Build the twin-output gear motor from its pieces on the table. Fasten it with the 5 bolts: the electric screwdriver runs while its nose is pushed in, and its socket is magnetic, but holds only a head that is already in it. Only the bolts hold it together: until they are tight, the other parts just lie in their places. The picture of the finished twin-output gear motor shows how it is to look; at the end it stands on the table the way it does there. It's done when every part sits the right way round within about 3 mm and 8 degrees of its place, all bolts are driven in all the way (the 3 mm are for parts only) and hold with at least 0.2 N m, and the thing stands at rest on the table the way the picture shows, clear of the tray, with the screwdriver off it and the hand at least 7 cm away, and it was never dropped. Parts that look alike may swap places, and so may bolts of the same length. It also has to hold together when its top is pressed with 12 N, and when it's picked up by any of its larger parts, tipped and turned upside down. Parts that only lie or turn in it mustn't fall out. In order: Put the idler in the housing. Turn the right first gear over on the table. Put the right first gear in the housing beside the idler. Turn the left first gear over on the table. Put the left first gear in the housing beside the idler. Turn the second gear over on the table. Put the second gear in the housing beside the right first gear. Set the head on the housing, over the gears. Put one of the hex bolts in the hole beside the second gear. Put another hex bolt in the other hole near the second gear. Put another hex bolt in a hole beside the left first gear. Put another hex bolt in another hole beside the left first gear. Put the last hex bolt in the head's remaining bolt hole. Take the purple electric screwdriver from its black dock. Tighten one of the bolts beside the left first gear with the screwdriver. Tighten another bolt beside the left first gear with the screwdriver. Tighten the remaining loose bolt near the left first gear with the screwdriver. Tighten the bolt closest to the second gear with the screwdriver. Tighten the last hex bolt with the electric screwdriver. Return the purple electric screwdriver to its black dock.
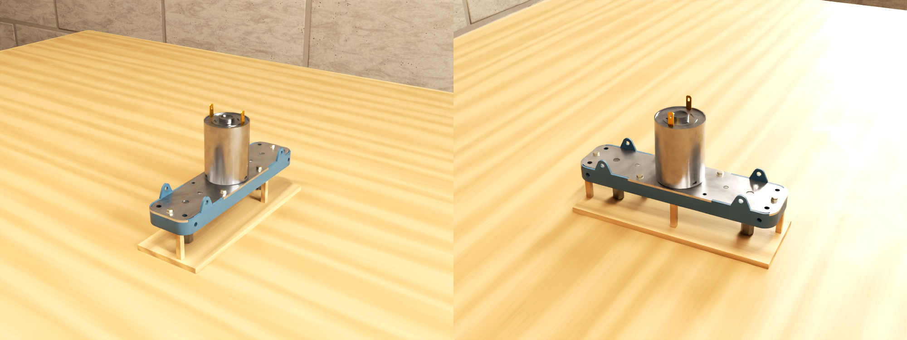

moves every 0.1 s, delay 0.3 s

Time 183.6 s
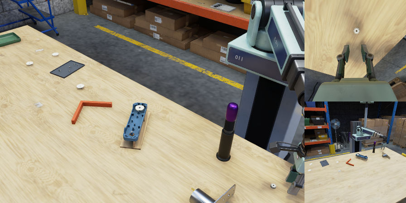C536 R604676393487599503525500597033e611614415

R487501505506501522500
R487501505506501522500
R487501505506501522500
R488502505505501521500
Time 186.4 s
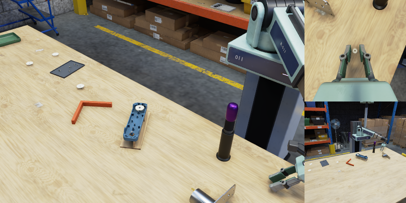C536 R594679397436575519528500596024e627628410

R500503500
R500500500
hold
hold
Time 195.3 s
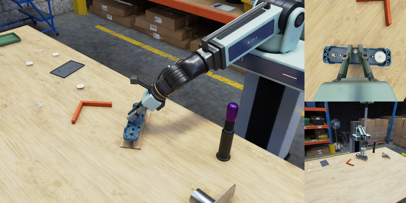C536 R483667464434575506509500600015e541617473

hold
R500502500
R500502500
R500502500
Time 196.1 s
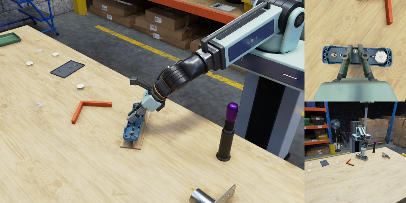C536 R483668464434575506509500600015e541618473

R500502500
hold
R500502500
R500502500
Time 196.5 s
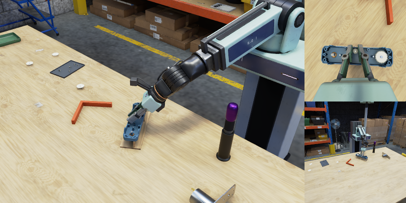C536 R483669464434575506509500600015e541619473

hold
R500500500
hold
hold
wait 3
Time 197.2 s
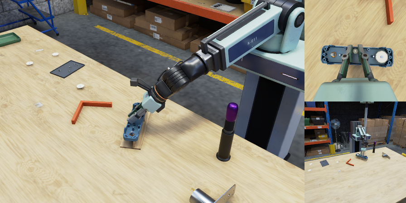C536 R483669464434575506509500600015e541619473

R500500500500500500515
R500500500500500500505
hold
hold
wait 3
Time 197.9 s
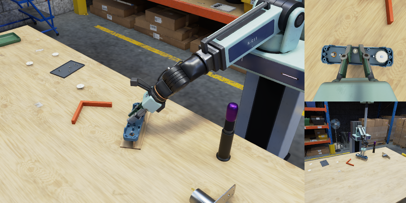C536 R483669464434575506510500600020e541619473

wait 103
R500496500
R499492501
R498486503
R494482508500502498504
R485483517500504496500
R475487527499507493508
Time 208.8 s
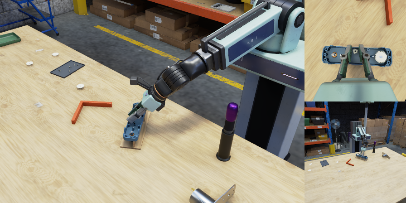C536 R483667464434575506510500600020e541618473

R465495538498510491500
R459500546498512489506
R457504550497513488500
R456505552497514488505
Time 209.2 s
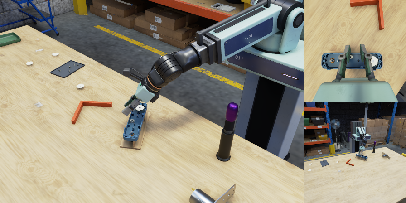C536 R476662472440579510516500599028e532612478

R456505553497514488500
R455505554496514488505
R454505554496514488500
R454505553495513488503
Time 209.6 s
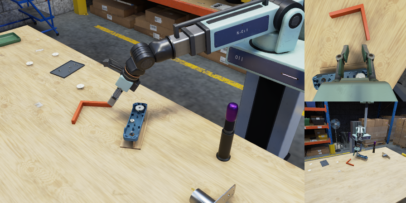C536 R461663490454588515532501595038e511610488

R455504552495513489500
R456504553494514489500
R455504552494514489500
R454504551493514489500
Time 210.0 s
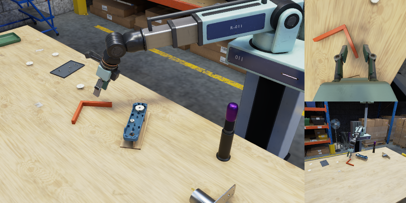C536 R448665506467593516545501590045e494609499

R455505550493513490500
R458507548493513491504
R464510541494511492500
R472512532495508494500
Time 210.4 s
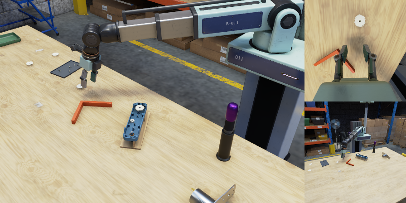C536 R432666524482598512558501581045e470608515

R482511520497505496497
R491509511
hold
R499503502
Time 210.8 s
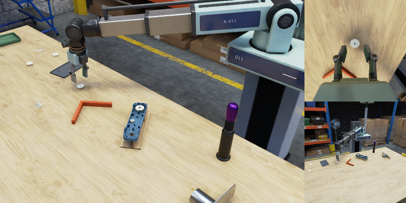C536 R421670537492599506568501573049e451610530

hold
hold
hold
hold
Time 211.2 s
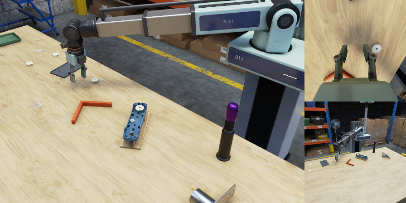C536 R419672539493600506569500572046e448612533

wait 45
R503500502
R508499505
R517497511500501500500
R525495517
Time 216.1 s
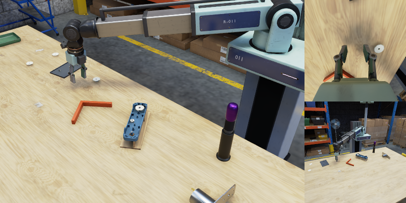C536 R419672539493600506569500573046e448612533

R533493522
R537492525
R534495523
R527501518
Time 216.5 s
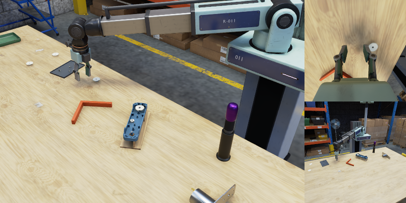C536 R425671543493600506569500572046e453611536

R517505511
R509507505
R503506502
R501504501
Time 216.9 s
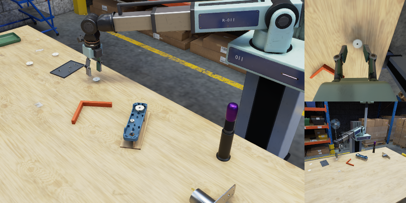C536 R436670550493600506570501572046e464610542

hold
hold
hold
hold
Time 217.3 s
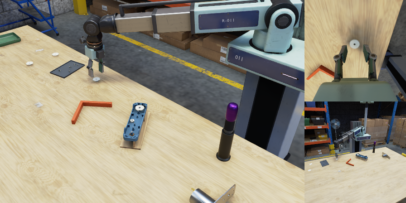C536 R438671551493600506569500572046e466611544

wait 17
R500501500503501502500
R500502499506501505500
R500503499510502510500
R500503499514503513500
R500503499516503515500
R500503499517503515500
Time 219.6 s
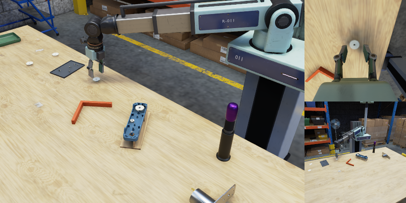C536 R438672551489599512570500571046e469612541

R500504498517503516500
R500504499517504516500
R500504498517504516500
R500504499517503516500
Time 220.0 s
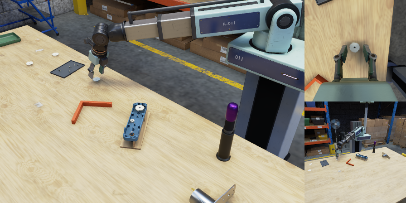C536 R438673551475593529573499568046e475615533

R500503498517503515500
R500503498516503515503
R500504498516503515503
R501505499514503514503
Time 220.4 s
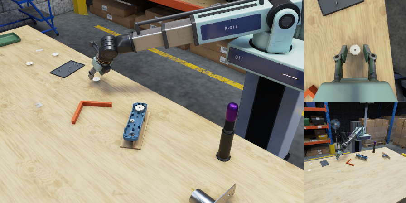C536 R438675550461579547576499565046e483623524

R500506498511502510495
R500507499
hold
R500503500501500501500
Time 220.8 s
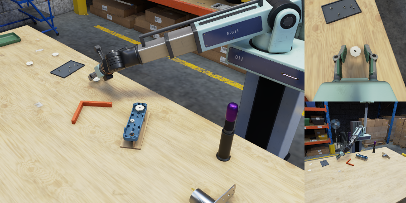C536 R438676550451562562579500562049e489632516

hold
hold
hold
hold
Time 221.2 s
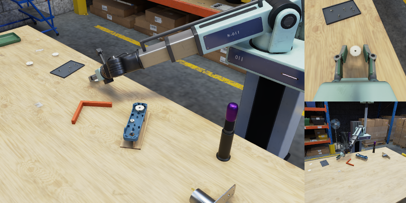C536 R438678550450558564579501561045e490636514

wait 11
R500501501
R500502501
hold
hold
R500500500500499500487
hold
hold
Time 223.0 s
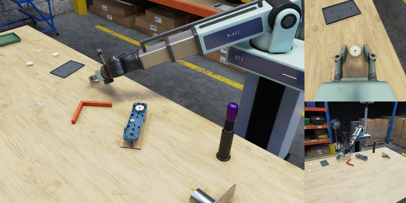C536 R438678550450558564579501561045e490637514

hold
hold
R500500500500500500497
hold
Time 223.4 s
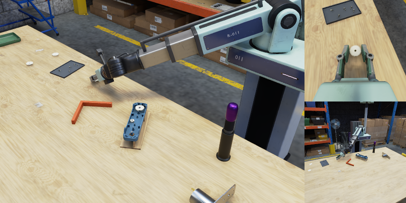C536 R438678550449558564578501562035e490637514

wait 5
R499499500498500498500
R499497501492501493500
R499496502486501489500
R498495502483500487500
R498496502482500486500
R498497501481499485500
R498497502481500485500
